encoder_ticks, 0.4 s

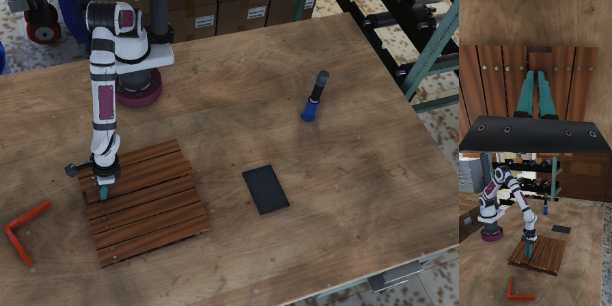R joints 19 41 103 -28 40 -104, 384 -177 52, -1 -17 -98, -100 3 0, 6. Camera 1003 -117 1210, -47 24 -85, 32 94 8
2266,2509,3220,1733,2505,862,6

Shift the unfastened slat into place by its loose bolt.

2254,2509,3227,1695,2499,909,0
